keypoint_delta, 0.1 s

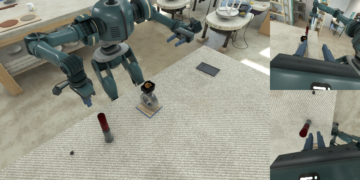R -236 554 456, 0 100 0, -75 0 66, 15. L 192 518 856, -77 9 -63, -63 0 78, 52. Base. Camera 836, -4 73 69, 100 5 0

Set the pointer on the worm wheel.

R500500499499501501499501501 L499500500501500499501500499 B500479500
